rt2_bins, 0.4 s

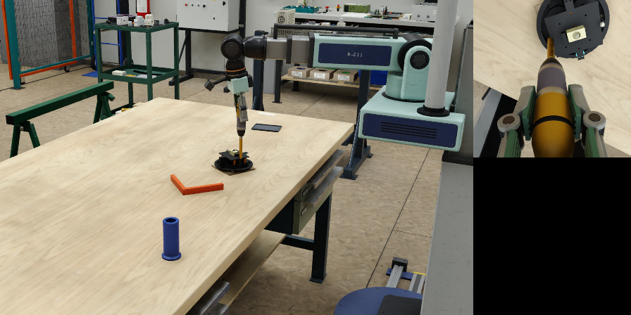R 543 162 958, -11 -12 -99, 64 -77 2, 30. Base. Camera -200 1900 1488, 38 -86 -34, -91 -41 2

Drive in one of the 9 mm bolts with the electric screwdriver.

0 129 128 127 128 128 128 255 128 128 128
